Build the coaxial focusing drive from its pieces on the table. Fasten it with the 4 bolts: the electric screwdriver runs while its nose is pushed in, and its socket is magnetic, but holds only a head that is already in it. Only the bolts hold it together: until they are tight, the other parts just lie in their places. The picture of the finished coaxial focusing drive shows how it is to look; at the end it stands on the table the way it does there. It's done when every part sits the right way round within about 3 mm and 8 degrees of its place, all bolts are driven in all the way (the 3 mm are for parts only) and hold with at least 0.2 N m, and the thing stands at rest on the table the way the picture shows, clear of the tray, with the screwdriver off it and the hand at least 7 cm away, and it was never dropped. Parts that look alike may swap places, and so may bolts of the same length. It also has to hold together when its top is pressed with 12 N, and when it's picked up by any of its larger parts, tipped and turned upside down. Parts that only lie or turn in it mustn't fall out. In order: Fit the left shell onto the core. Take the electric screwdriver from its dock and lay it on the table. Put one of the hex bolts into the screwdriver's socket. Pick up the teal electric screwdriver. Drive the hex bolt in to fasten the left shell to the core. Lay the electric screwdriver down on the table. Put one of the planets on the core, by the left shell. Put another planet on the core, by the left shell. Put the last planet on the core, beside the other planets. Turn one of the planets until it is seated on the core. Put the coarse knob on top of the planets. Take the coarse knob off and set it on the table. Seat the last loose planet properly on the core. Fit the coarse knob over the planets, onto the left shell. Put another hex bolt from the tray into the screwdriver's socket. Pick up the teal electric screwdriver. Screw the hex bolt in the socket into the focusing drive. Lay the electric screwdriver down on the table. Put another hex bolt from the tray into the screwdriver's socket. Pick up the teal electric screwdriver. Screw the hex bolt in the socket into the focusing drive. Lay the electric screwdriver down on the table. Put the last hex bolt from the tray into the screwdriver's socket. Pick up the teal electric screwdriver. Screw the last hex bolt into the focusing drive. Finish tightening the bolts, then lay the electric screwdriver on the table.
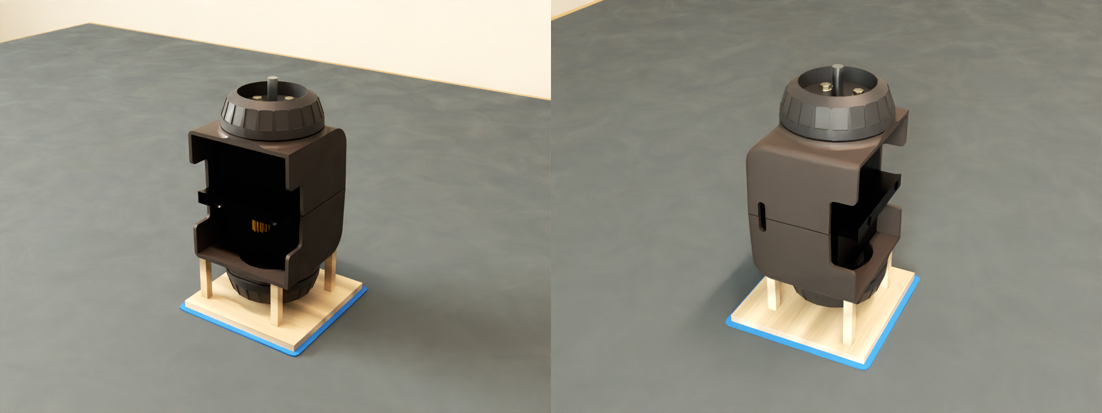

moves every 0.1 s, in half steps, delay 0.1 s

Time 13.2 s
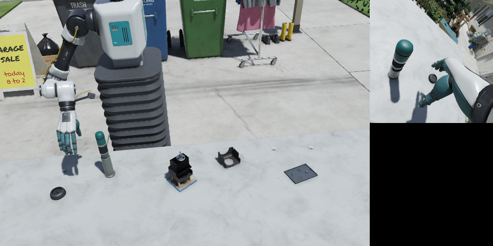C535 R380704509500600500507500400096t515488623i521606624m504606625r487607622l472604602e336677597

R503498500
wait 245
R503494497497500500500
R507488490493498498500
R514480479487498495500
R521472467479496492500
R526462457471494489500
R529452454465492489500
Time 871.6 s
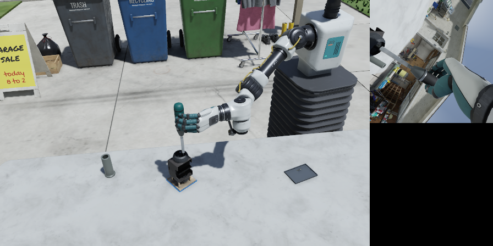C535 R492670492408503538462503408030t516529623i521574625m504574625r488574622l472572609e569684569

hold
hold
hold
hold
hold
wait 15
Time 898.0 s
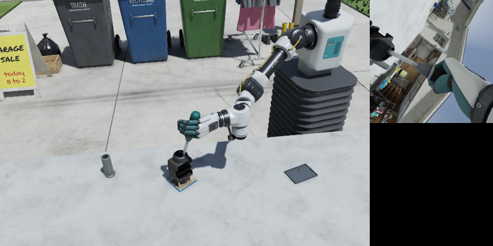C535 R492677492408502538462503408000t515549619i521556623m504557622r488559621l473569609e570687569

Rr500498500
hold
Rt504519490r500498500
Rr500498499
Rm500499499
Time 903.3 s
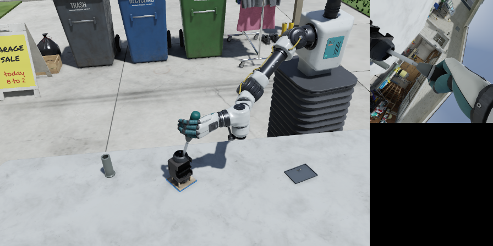C535 R492677492408502538462504408000t515549619i521556624m504555623r488552620l471569609e570687569

hold
Rl501498500
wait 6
Rt506522487
hold
hold
hold
hold
hold
Rl501499500
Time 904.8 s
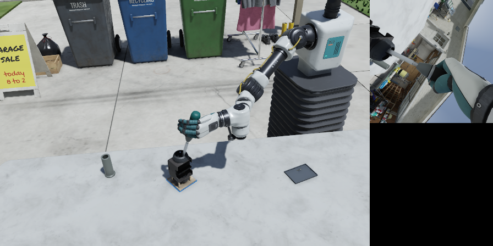C535 R492677492408502538462504408000t515549619i521556624m504555623r488552620l472568609e570687569

hold
hold
Rl500499500
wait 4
Rl501499500
hold
hold
hold
Rl500499500
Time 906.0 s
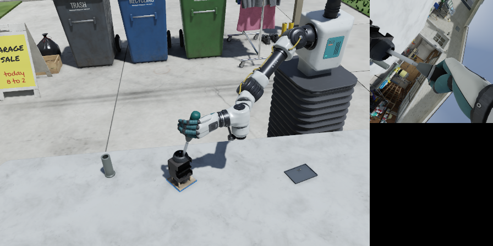C535 R492677492408502538462504408000t515550619i521556624m504555623r488552620l472568609e570687569

hold
Rt506523487
hold
Ri499484493
hold
R503494500
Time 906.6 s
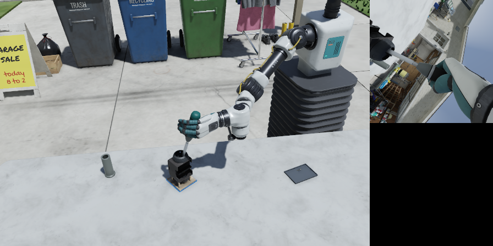C535 R492677492408502538462504408000t515549619i521556624m504555623r488552620l472568609e570687569

R503492500
R503490500
R504488502
R506486500
R507482502
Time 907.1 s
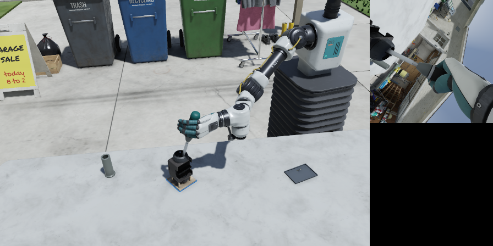C535 R492677492408502538462504408000t515549619i520556624m504555623r488552620l472569609e570687569

R507480502
R506482503
R506482503
R504478502
R504476502
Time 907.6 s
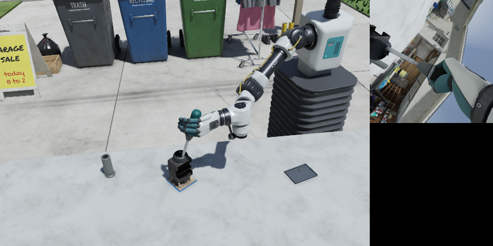C535 R492674491407502538462503407000t516550619i520557624m504555623r488552620l472568609e570686569

R504474502
R507472502
R507468502
R508466500
R508464500i500482492
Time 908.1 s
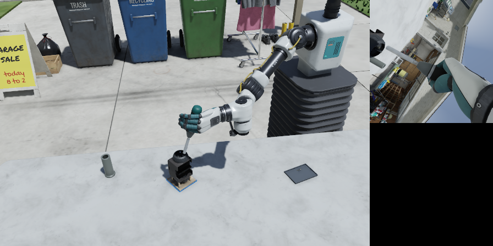C535 R493669491408503538462503407000t516550619i520557624m504555623r488552620l472568609e570685568

R508462500
R508462500
R506470500
Rt504522487m500498499
hold
